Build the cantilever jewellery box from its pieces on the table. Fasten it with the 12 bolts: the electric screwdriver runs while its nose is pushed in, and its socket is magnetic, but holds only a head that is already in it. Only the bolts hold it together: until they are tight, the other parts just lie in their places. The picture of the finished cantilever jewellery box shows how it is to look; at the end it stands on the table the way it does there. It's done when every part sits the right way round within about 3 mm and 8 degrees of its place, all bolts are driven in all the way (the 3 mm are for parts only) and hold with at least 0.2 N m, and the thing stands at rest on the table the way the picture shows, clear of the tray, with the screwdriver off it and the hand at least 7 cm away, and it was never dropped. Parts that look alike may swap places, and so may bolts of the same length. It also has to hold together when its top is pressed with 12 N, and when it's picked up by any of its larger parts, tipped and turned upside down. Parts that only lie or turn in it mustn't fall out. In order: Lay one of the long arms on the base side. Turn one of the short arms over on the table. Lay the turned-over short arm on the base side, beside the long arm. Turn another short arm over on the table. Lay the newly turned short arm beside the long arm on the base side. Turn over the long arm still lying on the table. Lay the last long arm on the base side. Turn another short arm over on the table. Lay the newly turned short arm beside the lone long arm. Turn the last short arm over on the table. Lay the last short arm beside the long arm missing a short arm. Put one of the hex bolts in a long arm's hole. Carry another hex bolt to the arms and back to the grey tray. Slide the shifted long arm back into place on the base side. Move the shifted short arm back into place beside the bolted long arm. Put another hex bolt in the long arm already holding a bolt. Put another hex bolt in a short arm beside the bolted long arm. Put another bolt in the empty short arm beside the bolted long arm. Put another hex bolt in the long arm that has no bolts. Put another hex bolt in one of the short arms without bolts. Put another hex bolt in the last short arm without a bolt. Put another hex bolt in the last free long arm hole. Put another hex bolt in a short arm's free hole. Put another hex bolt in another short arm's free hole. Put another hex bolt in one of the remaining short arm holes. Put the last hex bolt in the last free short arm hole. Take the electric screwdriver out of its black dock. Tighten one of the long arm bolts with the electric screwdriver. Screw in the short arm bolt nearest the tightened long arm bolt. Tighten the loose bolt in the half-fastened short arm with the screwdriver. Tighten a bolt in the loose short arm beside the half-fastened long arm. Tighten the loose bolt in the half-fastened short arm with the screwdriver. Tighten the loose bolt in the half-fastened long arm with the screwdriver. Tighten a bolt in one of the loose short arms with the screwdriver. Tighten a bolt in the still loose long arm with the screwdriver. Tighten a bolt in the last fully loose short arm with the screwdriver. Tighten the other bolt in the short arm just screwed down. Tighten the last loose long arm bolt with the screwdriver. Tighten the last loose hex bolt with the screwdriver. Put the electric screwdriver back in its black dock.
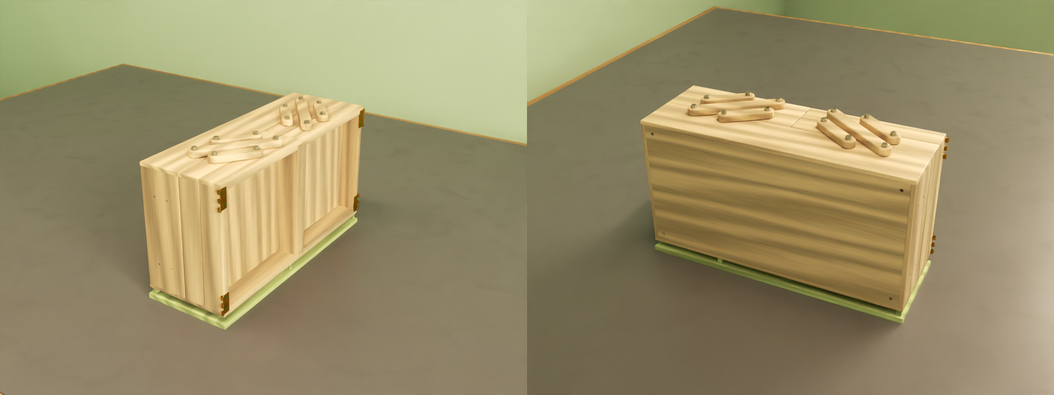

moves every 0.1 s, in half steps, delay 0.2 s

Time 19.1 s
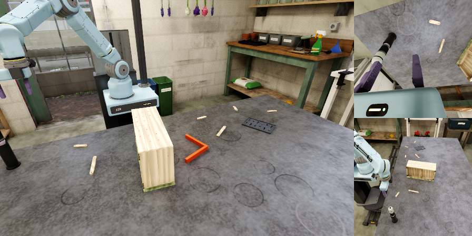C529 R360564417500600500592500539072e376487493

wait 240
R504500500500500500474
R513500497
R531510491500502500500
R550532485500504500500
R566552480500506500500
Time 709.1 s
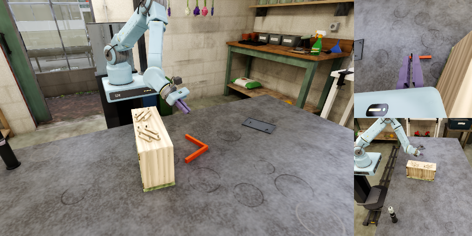C529 R509585412565555447437500423005e475491488

R495462497507472508500e438464473
R493464496508462511500
R489466495507458513500
R491476495505456512500e466498474
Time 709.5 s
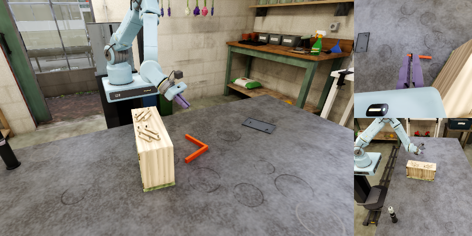C529 R508576411571562466457500410005e464485483

R491486495504452513500e491516478
R488494494505448516500e509530478
R485498494503442520500e509538469
R483500494501436521500
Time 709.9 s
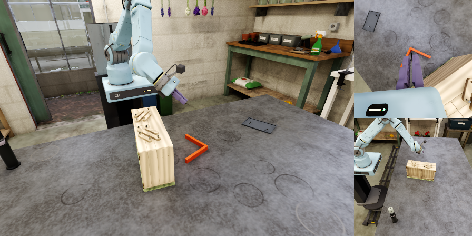C529 R506573410572569491487500401005e461487478

R480504490498434521500
R477506488495432522500
R477506488493430523500
R476504485489430521500
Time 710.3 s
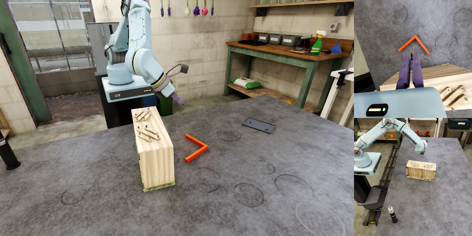C529 R502574408556580522536500407005e459496469

R477504484488430519500
R477502484485430517500
R477502484481432515500
R476502481480432512500
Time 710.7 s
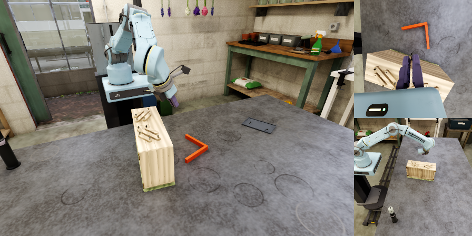C529 R496574404525590536582500443005e458507462

R477504479479430510500
R480504478478430507500
R481500479478430504500
R481500479477432502500
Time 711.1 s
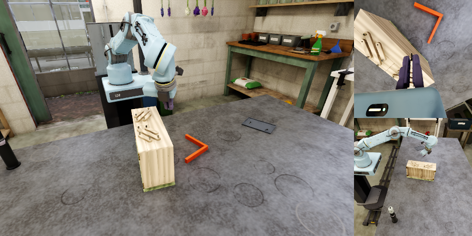C529 R492575400504596529599501486005e460512460

R481500477476430499500
R482498477478432495500e501464521
R485500477478430491500
R487500478479432489500
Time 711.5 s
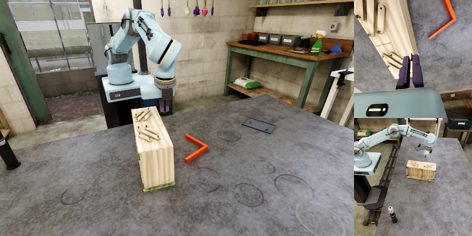C529 R488575396494599512593502537005e460506463

R487498478480432485500
R487498478481432484500
R486500479485430481500
R488500480488430480500
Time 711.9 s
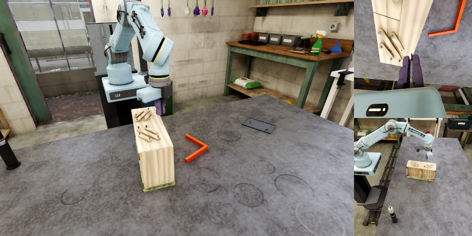C529 R485575391502600495562502578005e454498464

R488500480491430478500
R489502483494430477500
R489504483497432476500
R489510486498432477500
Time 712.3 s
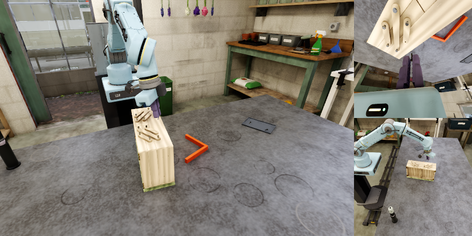C529 R482575387521598494514503599005e440497459

R489518487502438479500
R489526490505450482500
R494530495504468488500
R496528498501484494500
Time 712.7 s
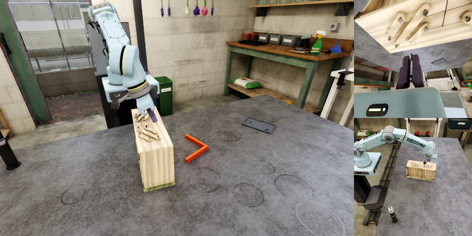C529 R480579384536593509467504594005e430506451

R500522500
R500514500
R500508500
hold
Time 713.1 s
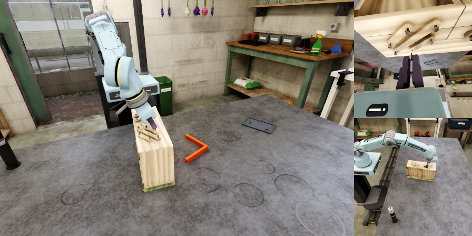C529 R480583384537592511463504593005e429510449

hold
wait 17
R501502503
R501504503
R502504501
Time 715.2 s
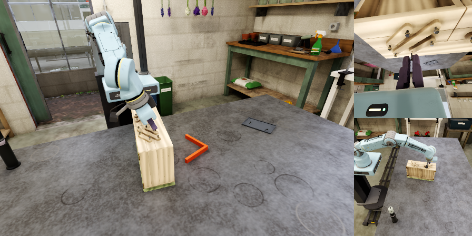C529 R480584384537592511463504593005e429511449

R500504500
R500504500
hold
R500502500
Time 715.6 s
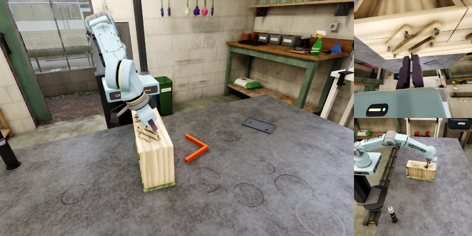C529 R480585384537592510463504593005e429511449

R500502500
R500504500
hold
hold
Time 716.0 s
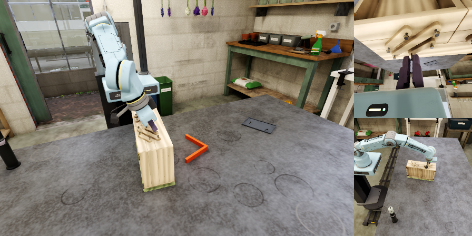C529 R480585384537592510463504593005e429511449

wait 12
R500502500501500498500
R498502499503500495500
R496504498505500491500
R498506499
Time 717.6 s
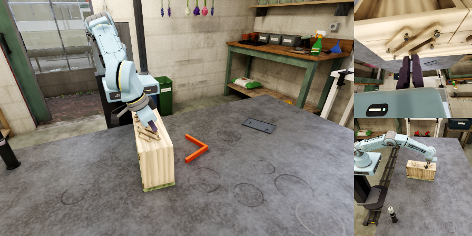C529 R480586384538592511463504593005e428512448

R500508500
R502508501
R500506500500502500500
R500504500500516500500
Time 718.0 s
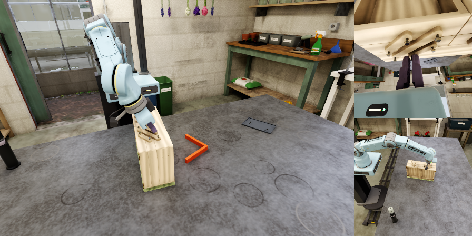C529 R479587384541590512463504593005e427513447

R499504502500530500500
R499504502500534500500
R501502503500536500500
R502502501500536500500
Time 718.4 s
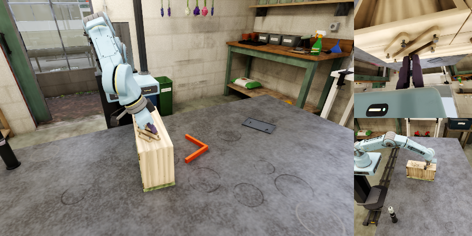C529 R480587384543590505480504598005e426509449

R502502501500536500500
R500502500500534500500
R500502500499534502500
R500502500501536503500
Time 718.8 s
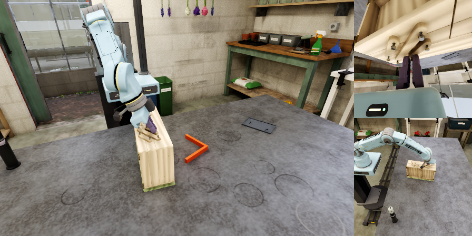C529 R480587384543590495504504600005e427502452

R502504501502536501500
R502504501500536500500
R502504501500534500500
R502504501500534500500
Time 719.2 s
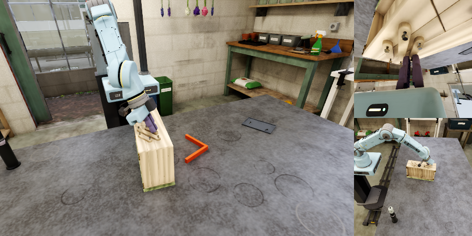C529 R480587384540590484530504595005e431497456

R502504501500534500500
R502504501502536501500
R502504501502536501500
R502504501500534500500
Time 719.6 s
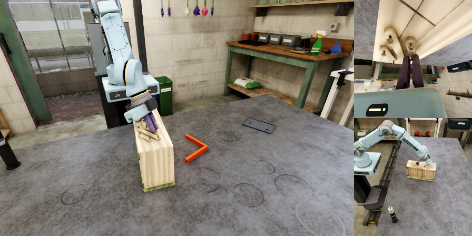C529 R480587384534590473557504582005e437494460

R502504501500534500500
R501504503502536501500
R501504503502534501500
R502504501502534501500
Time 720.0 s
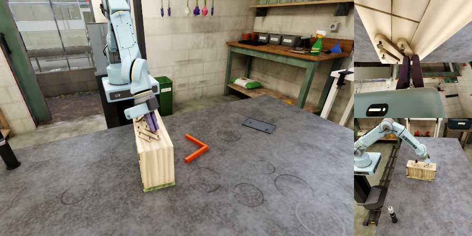C529 R481587385526590465574504567005e446492464

R502504501502532501500
R502502501502520501500
hold
hold
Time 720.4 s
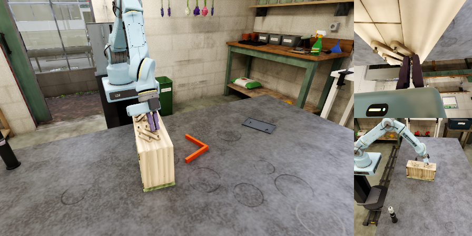C529 R481587385517590460588504547005e455493469

hold
hold
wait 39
R500502500500500500515
R500502500500500500504
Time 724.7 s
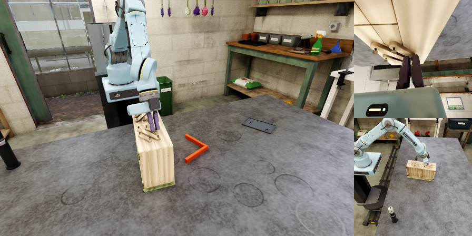C529 R481587385517590460589504546005e455493469

R500500500
hold
hold
R502496501
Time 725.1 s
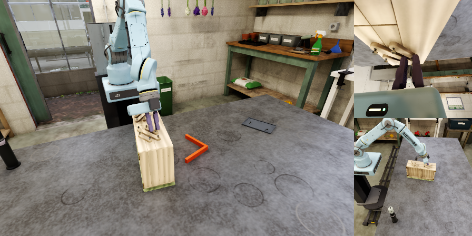C529 R481587385517590460589504546010e455493469

R502486501
R500466500
R500456500
R500458500
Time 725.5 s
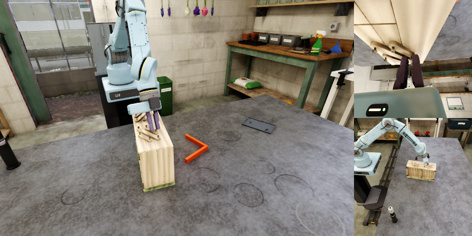C529 R481585385517590460589504546010e455491470

R502470501
R501478498
R501488498
R501496498
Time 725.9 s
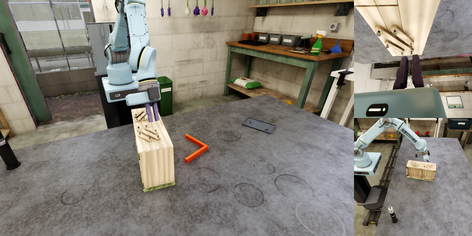C529 R481577385517590460589504546010e454488472

hold
hold
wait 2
B500504500
B500509500
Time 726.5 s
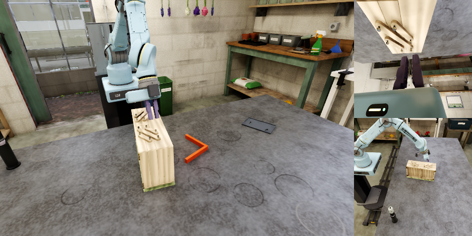C529 R481576385517590460589504546010e454488473

B500515500
B500521500
B500527500
B501533500
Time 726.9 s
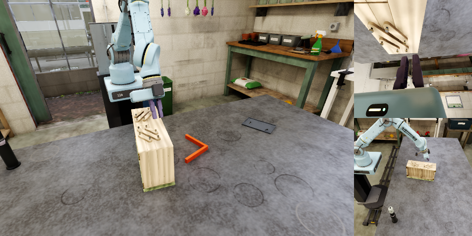C529 R488576387517590460589504546010e460488475

B501539500
B500543499
B500547499
B500552500
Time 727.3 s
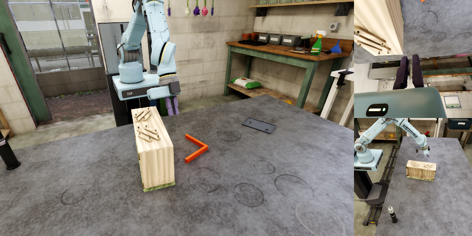C529 R504576394517590460589504546010e475488481

R502500501 B500556500
B500560500
B500562499
B500565499
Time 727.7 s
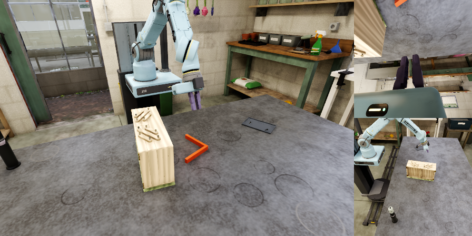C529 R527576404517590460589504546010e497488491

B500568500
B500570500
B501571500
B501572499
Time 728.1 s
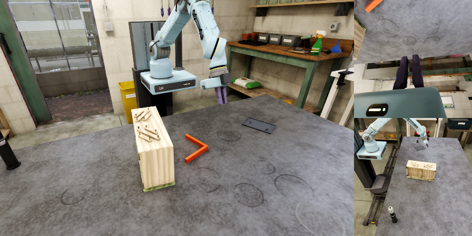C529 R550576414516590460589504546010e523488502

B499571499
B499570500
B501570500
B501568500
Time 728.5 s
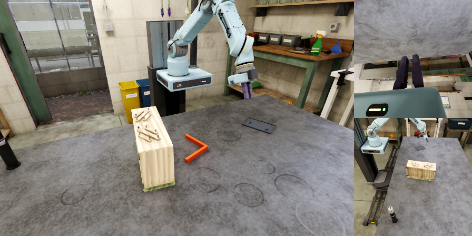C529 R582576428516590460589504546010e552488514

B500567499
B499565499
B500561500
B501557500
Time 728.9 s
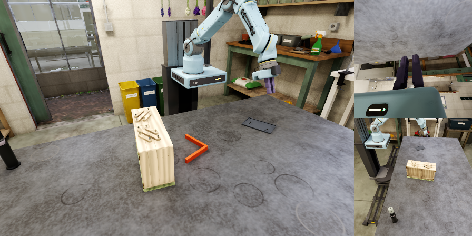C529 R605576438516590460589504546010e579488526

B500554500
B499550499
B500545500
B500540500
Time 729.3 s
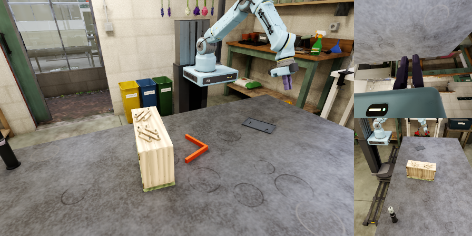C529 R627576447516590460589504545010e601488535

B500535500
B500530500
B500525500
B500518499
